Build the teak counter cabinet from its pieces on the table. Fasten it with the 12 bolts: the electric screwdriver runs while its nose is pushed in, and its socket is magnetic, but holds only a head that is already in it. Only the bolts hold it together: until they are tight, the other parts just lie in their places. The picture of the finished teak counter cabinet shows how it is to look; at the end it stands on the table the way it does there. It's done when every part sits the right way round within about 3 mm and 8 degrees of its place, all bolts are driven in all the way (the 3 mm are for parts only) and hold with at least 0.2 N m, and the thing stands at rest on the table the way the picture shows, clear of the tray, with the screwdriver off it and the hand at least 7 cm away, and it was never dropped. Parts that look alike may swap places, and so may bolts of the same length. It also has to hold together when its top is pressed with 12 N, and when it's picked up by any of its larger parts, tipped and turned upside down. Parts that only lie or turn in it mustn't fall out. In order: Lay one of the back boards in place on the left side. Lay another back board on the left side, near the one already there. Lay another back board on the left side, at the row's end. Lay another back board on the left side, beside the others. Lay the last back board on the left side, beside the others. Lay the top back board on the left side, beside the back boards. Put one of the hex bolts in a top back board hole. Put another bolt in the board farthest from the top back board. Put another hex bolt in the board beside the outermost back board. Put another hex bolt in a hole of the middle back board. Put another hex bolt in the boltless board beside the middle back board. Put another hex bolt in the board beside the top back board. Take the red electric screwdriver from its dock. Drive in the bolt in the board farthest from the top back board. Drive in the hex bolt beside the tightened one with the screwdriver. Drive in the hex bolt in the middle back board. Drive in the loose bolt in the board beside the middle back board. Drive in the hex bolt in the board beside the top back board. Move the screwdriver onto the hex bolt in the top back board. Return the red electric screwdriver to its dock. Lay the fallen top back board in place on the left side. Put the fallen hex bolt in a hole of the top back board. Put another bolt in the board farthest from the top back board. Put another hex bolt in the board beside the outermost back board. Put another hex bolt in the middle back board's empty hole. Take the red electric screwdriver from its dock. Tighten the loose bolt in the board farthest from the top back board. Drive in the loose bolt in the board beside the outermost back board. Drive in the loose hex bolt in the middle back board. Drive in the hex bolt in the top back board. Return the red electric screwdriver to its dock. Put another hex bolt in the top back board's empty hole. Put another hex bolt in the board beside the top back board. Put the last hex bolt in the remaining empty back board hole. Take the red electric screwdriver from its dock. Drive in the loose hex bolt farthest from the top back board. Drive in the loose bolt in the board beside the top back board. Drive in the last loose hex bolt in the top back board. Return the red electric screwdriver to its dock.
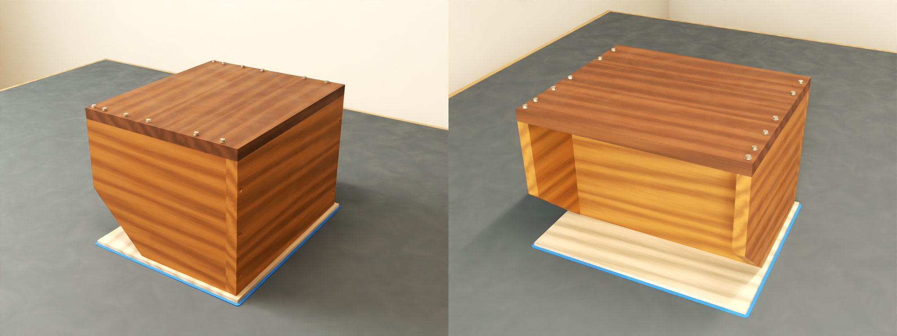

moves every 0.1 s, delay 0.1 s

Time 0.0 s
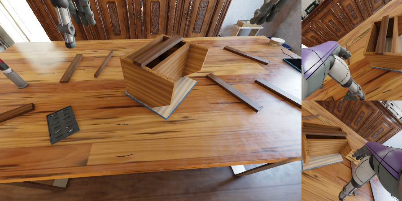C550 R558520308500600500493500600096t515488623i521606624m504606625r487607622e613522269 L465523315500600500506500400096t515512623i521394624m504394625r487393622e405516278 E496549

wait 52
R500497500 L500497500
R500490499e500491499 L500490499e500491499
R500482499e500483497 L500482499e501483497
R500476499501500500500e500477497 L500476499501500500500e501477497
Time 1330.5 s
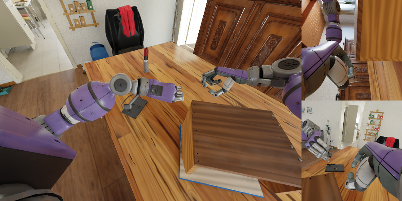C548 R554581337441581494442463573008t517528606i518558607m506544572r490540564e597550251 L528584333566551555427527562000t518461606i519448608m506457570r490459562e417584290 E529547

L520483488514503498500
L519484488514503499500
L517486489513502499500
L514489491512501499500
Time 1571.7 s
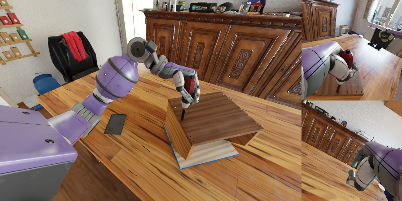C541 R638567270519585549550449570001t518535607i518559608m506543574r490540566e600562159 L533560319534568435409506459000t515458623i524452624m506456621r490456555e444578315 E535540

hold
hold
hold
hold
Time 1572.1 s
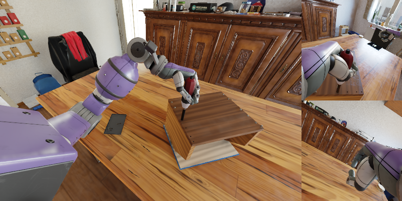C541 R638567270519585549550449570001t518535607i518559608m506543574r490540566e600562159 L533561319534568435409506459000t515458623i524452624m506456621r490456555e444578315 E535540

L500504500
hold
hold
hold
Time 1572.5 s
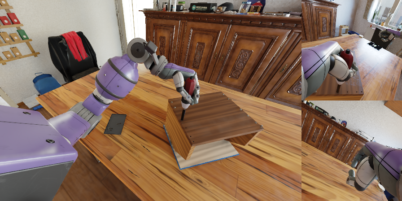C541 R638567270519585549550449570001t518535607i518559608m506543574r490540566e600562159 L533561319534568435409506459000t515458623i524452624m506456621r490456555e444578314 E535540

hold
hold
L500504500
hold
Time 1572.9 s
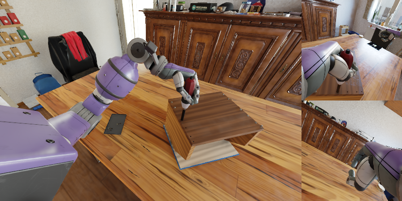C541 R638567270519585549550449570001t518535607i518559608m506543574r490540566e600562159 L533561319534568435409506459000t515458623i524452624m506456621r490456555e444578314 E535540

hold
hold
hold
hold
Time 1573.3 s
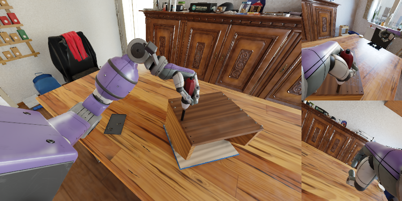C541 R638567270519585549550449570001t518535607i518559608m506543574r490540566e600562159 L533561319534568435409506459000t515458623i524452624m506456621r490456555e444578314 E535540

L500504500
hold
hold
hold
